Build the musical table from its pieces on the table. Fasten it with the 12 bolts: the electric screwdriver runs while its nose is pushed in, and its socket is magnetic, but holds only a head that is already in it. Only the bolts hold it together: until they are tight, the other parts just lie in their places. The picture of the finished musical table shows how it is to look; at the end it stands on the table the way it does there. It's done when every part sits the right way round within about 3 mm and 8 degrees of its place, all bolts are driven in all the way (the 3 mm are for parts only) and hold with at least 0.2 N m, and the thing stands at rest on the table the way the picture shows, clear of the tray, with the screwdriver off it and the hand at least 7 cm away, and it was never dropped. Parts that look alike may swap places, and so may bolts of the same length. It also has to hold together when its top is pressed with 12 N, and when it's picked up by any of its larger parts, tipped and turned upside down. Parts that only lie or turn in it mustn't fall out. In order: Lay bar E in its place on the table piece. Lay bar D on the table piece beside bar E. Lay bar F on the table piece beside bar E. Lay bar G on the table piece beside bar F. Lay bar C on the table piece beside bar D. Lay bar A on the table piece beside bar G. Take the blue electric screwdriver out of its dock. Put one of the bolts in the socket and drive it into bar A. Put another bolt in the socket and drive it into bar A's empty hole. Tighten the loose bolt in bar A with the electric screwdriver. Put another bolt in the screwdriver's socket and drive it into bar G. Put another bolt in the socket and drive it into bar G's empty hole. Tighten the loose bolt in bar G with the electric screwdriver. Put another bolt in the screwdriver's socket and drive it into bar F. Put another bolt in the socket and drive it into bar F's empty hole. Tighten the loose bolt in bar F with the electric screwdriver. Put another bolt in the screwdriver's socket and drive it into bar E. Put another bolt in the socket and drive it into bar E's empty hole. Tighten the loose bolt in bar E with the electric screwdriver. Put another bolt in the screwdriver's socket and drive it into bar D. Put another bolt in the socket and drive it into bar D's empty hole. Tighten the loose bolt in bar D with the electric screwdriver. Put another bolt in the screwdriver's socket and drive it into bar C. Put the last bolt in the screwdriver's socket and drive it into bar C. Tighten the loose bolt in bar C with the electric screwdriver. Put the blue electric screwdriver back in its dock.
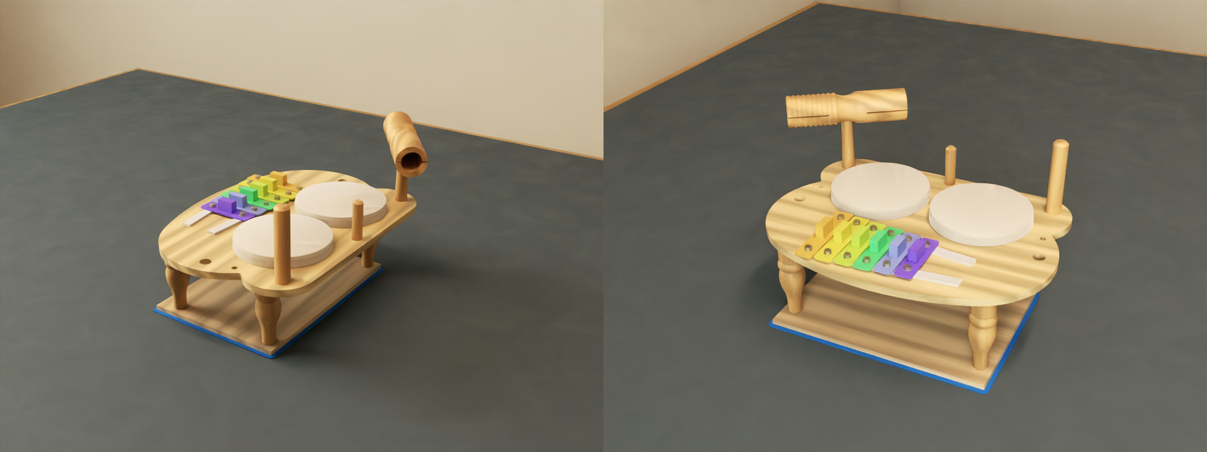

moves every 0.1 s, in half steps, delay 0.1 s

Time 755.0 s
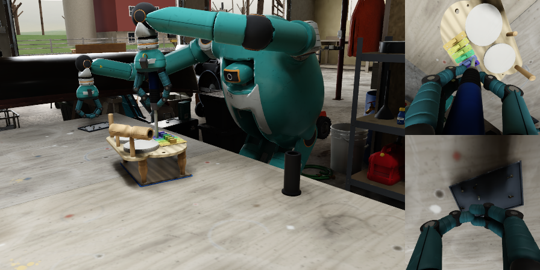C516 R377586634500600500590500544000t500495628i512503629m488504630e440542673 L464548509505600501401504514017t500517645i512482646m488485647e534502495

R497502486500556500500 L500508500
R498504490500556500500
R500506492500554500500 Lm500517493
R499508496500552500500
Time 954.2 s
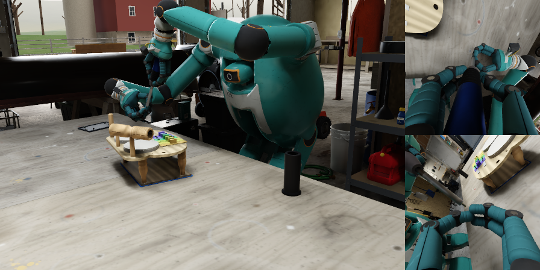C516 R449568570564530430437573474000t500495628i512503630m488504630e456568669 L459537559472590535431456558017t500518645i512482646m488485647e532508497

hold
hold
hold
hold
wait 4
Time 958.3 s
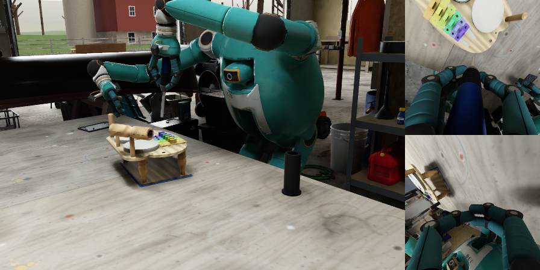C516 R417575596544575451507551586000t500495628i512503630m488504630e441541679 L472538527492599515407487535017t500518645i512482646m488485647e542501490

R446514537557564487500 L518498456492486489500
R447516539555568489500 L518498456492486489500
R445516540551570492500 L517498454492486491500
R442516538548572497500 L517500454492488491500e515484493
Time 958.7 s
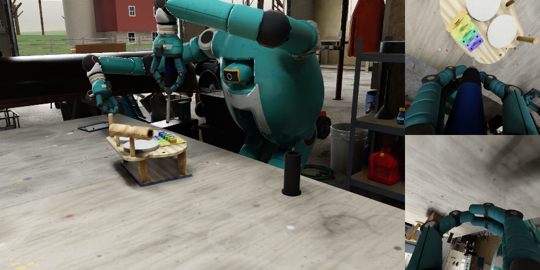C516 R404579605531589466555512583000t500495628i512503630m488504630e438533678 L476538517498600509403496525017t500518645i512482646m488485647e545500489

R442514536545572499500 L518502456492488491500e517474495
R444516536541574502500 L515508462492488491500
R444514536538578507500 L509510472493488493500
R447520539534578509500 L505520485495492495500
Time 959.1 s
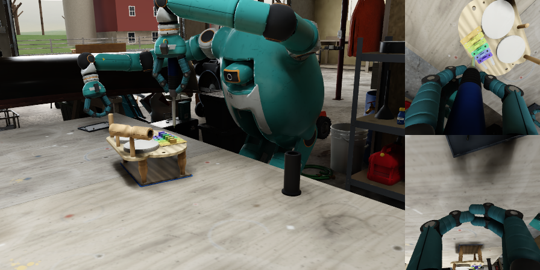C516 R393582612517597481588494547000t500495628i512503630m488504630e436529675 L479539509503600504402502517017t500518645i512482646m488485647e547497488

R447516539531578512500 L501518496
R454518536525568513500 L500516500
R466520523519552513500 L498510500
R478520514512532508500 L498504500
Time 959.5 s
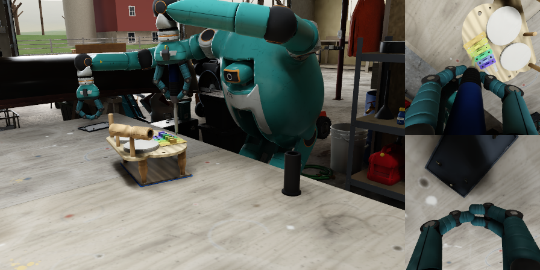C516 R382586621502600497600498494000t500495628i512503630m488504630e435528673 L479543508504600502401504515017t500518645i512482646m488485647e547498488

R491514506505514503500
R498508500 L500500500
hold
hold
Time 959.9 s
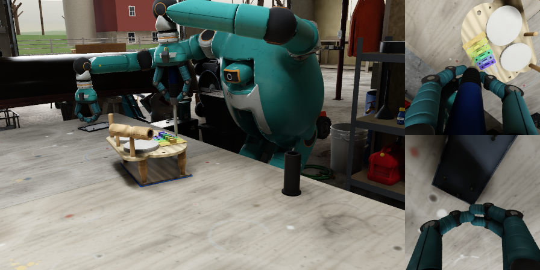C516 R380588622500600500599500484000t500495628i512503630m488504630e435529672 L479544508504600502401504515017t500518645i512482646m488485647e547498488

hold
hold
hold
hold
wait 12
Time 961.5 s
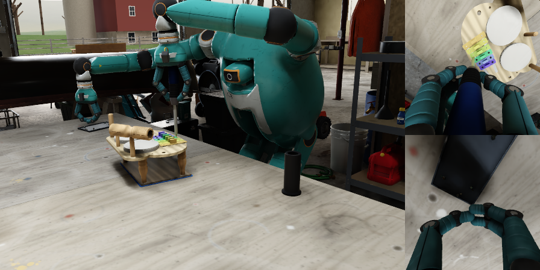C516 R380588622500600500599500484000t500495628i512503630m488504630e435529672 L479544508504600502401504515017t500518645i512482646m488485647e547498488

hold
hold
hold
hold
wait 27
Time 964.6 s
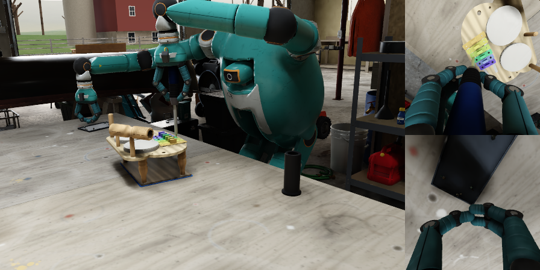C516 R380588622500600500599500484000t500495628i512503630m488504630e435529672 L479544508504600502401504515017t500518645i512482646m488485647e547498488

hold
hold
hold
hold
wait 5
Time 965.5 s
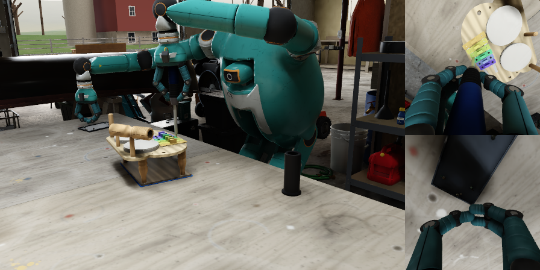C516 R380588622500600500599500484000t500495628i512503630m488504630e435529672 L479544508504600502401504515017t500518645i512482646m488485647e547498488

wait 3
L501500494
L500502490
L500502492
L502502498
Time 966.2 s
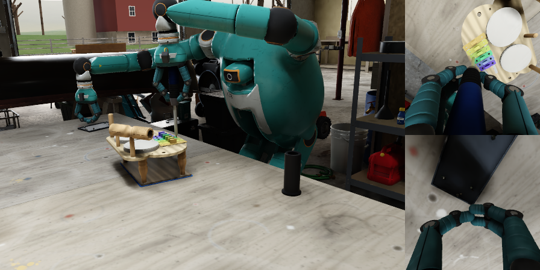C516 R380588622500600500599500484000t500495628i512503630m488504630e435529672 L479545506504600502401504515017t500518645i512482646m488485647e548499487

L500502500
L500502498
L502502500
L502502502
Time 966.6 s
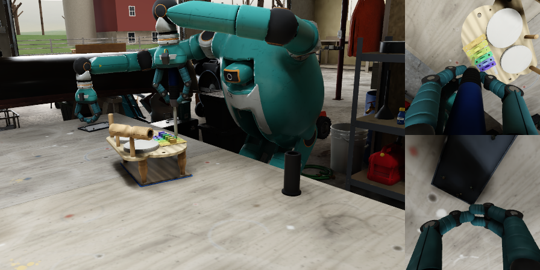C516 R380588622500600500599500484000t500495628i512503630m488504630e435529672 L479545506504600502401504515017t500518645i512482646m488485647e548499487

L500502502
L498502502
hold
L498502502
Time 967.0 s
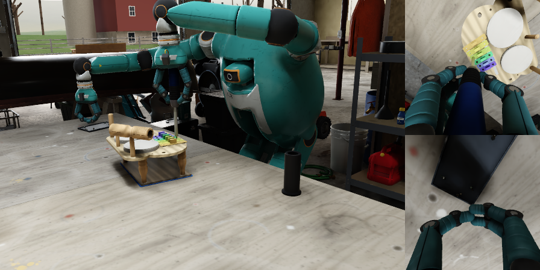C516 R380588622500600500599500484000t500495628i512503630m488504630e435529672 L479546506504600502401504515017t500518645i512482646m488485647e548499487

L498500498
hold
L502500498
L504500497
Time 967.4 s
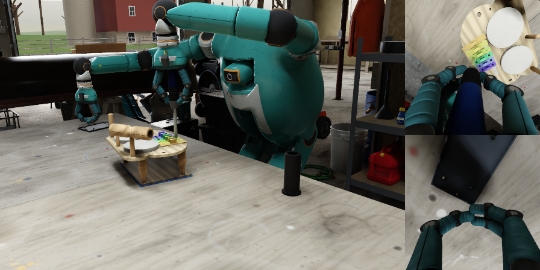C516 R380588622500600500599500484000t500495628i512503630m488504630e435529672 L479546506504600502401504515017t500518645i512482646m488485647e548500487

L504502499
L502502502
L501502504
L499502504
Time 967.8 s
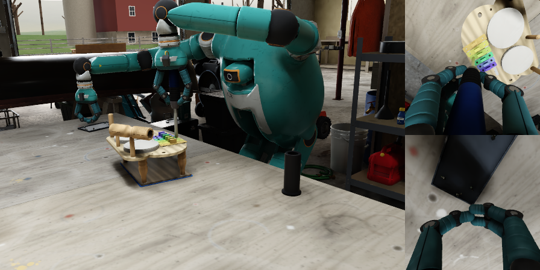C516 R380588622500600500599500484000t500495628i512503630m488504630e435529672 L479546506504600502401504515017t500518645i512482646m488485647e548500487

L497502505
L496502503
L496502503
L496500501
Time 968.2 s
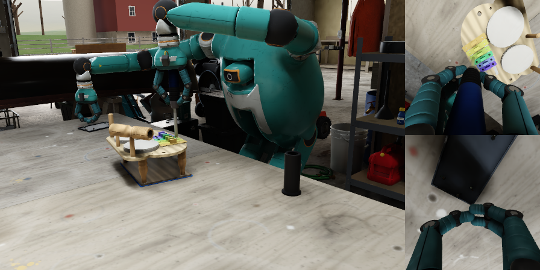C516 R380588622500600500599500484000t500495628i512503630m488504630e435529672 L479546507504600502401504515017t500518645i512482646m488485647e548500487

L498500498
L497502496
L499500496
L504500497
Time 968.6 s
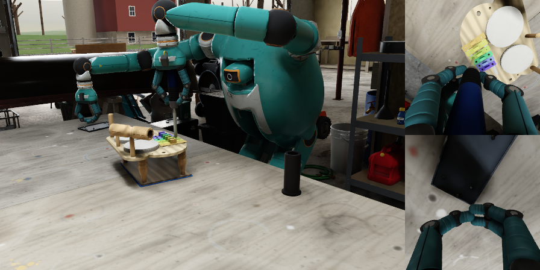C516 R380588622500600500599500484000t500495628i512503630m488504630e435529672 L478546507504600502401504515017t500518645i512482646m488485647e547500488

L504502499
L504502501i500526488
L501500504
L499500504m500515494
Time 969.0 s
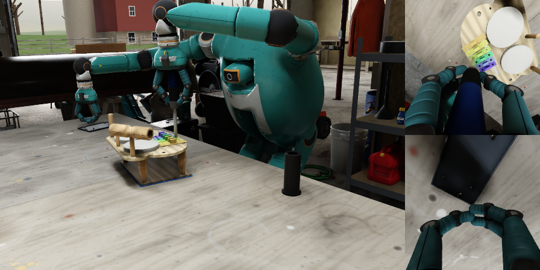C516 R380588622500600500599500484000t500495628i512503630m488504630e435529672 L479546507504600502401504515017t500518645i512482646m488485647e548500487

L496500503
L496500501
L496500499
L497500496
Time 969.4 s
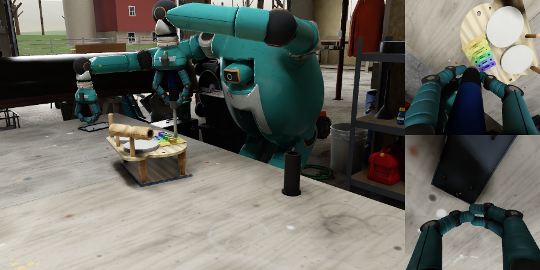C516 R380588622500600500599500484000t500495628i512503630m488504630e435529672 L478546507505600502401504515017t500518645i512482646m488485647e547500488

L501500496
L504502497
L502502500
L500502502
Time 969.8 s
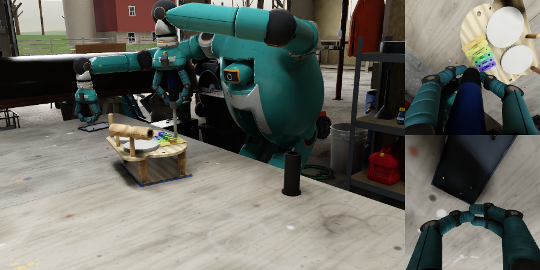C516 R380588622500600500599500484000t500495628i512503630m488504630e435529672 L479546507504600502401504515017t500518645i512482646m488485647e548500487

hold
hold
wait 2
Le492538502
hold
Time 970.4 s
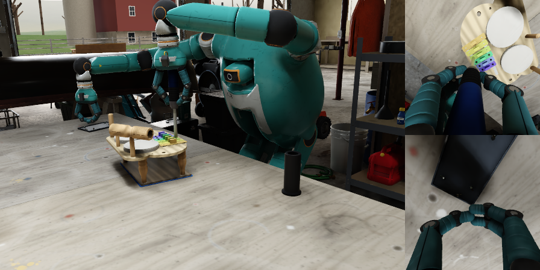C516 R380588622500600500599500484000t500495628i512503630m488504630e435529672 L479546507504600502401504515017t500518645i512482646m488485647e547503487

hold
hold
hold
hold
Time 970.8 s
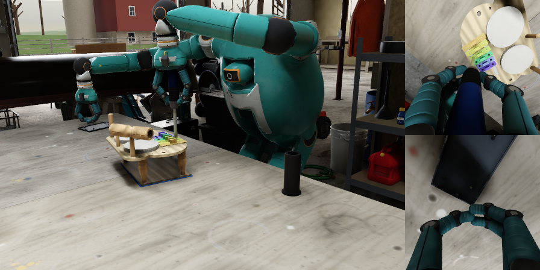C516 R380588622500600500599500484000t500495628i512503630m488504630e435529672 L479546507504600502401504515017t500518645i512482646m488485647e547504488

hold
hold
hold
hold
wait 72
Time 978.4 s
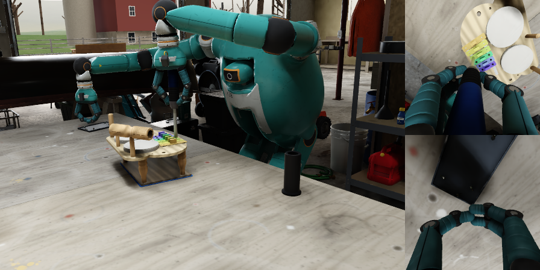C516 R380588622500600500599500484000t500495628i512503630m488504630e435529672 L479547507504600502401504515017t500518645i512482646m488485647e547504488

hold
hold
hold
hold
hold
hold
Li500526487
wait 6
R501504504
R504512511 L500504500
R508522519 L500508500e504492497
R513530524 L500510498
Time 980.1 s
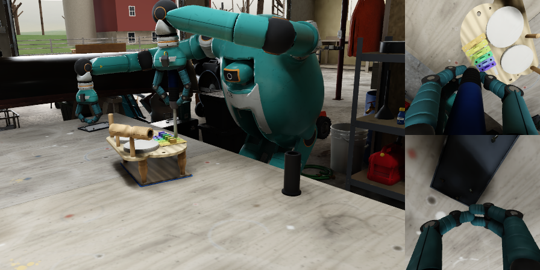C516 R381591624500600500599500484000t500495628i512503630m488504630e436529675 L479547507504600502401504515017t500518645i512482646m488485647e547504487

R513532522 L500508498e504492499
R507524515 L500508498
R504518507
R500514502 L500510498
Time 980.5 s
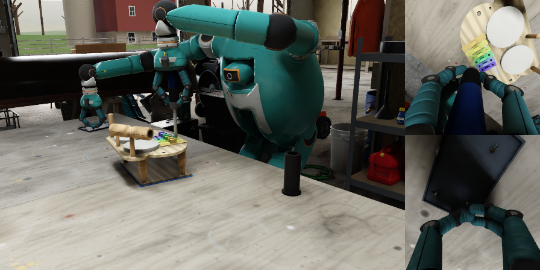C516 R383596628500600500599500484000t500495628i512503630m488504630e437531678 L479547507504600502401504515017t500518645i512482646m488485647e547502487

R496504503
R495502505
R491502508 L500508498
R490502510
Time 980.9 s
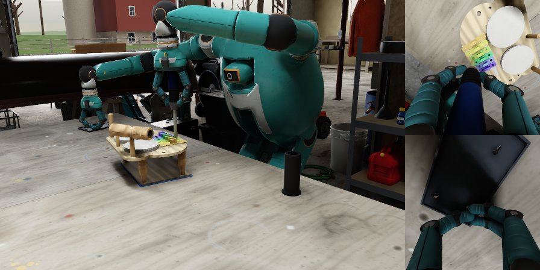C516 R381597629500600500599500484000t500495628i512503630m488504630e437531678 L479547507504600502401504515017t500518645i512482646m488485647e547502487

R489502514
R487500515 L500510500
R487498515
R486498513
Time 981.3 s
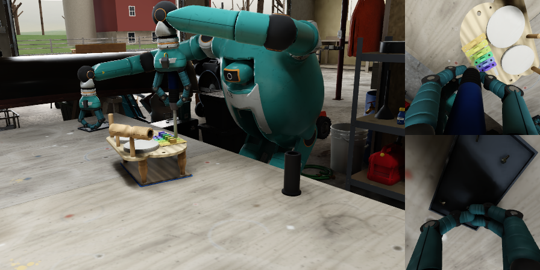C516 R379597632500600500599500484000t500495628i512503630m488504630e437531678 L479548507504600502401504515017t500518645i512482646m488485647e547502487

R489494508
R496484499
R498476488 L500506498
R495470476 L498502498
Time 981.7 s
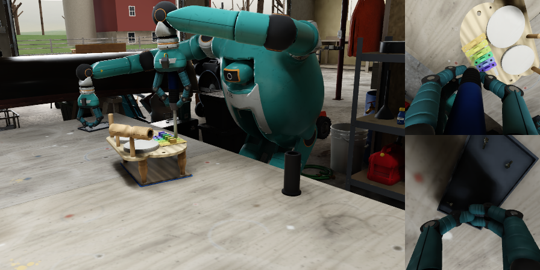C516 R378594632500600500599500484000t500495628i512503630m488504630e437529678 L479548507504600502401504515017t500518645i512482646m488485647e547502487

R492472471 L498500500
R493476475 L500498500
R495484483 L500498500500500500500
R496492493 L500498500
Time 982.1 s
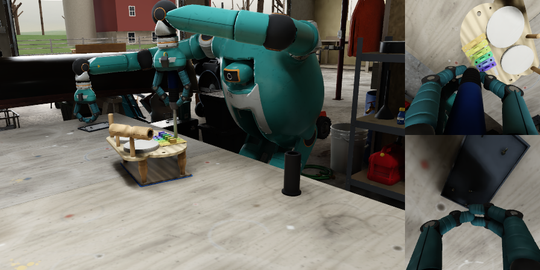C516 R376589627500600500599500484000t500495628i512503630m488504630e435528673 L478547507505600502401504515017t500518645i512482646m488485647e547502487

hold
hold
hold
hold
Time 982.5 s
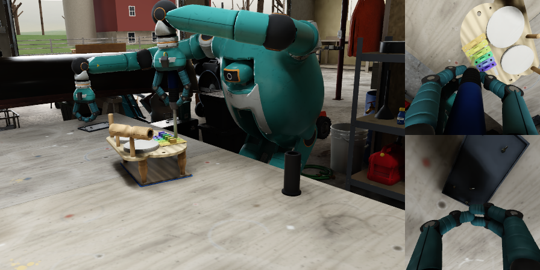C516 R376588627500600500599500484000t500495628i512503630m488504630e435528673 L478547507505600502401504515017t500518645i512482646m488485647e547502487

hold
hold
hold
hold
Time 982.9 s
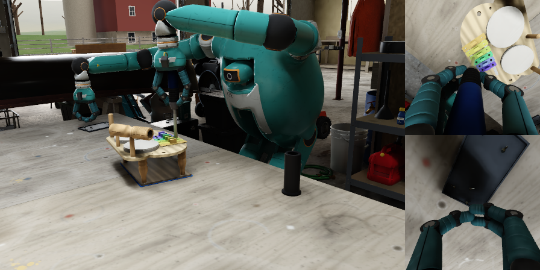C516 R376588627500600500599500484000t500495628i512503630m488504630e435528673 L478547507505600502401504515017t500518645i512482646m488485647e547502487

hold
hold
hold
hold
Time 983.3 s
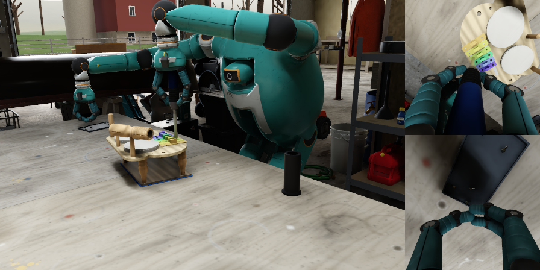C516 R376588627500600500599500484000t500495628i512503630m488504630e435528673 L478547507505600502401504515017t500518645i512482646m488485647e547502487

hold
hold
hold
hold
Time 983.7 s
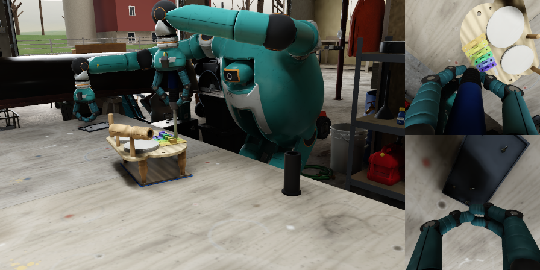C516 R376588627500600500599500484000t500495628i512503630m488504630e435528673 L478547507505600502401504515017t500518645i512482646m488485647e547502487

hold
hold
hold
hold
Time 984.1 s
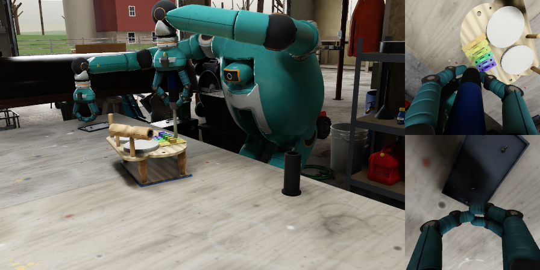C516 R376588627500600500599500484000t500495628i512503630m488504630e435528673 L478547507505600502401504515017t500518645i512482646m488485647e547502487

hold
hold
hold
hold
